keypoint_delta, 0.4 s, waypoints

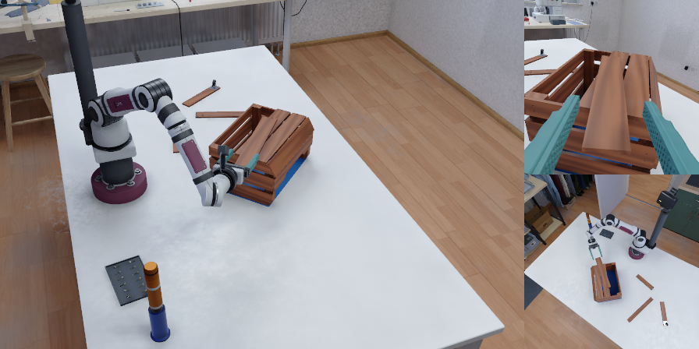R -37 938 1310, 29 18 94, 96 0 -29, 65. Camera 1144, 1 61 79, 100 -2 0

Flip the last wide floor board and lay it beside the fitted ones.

R497535493501458504501458504
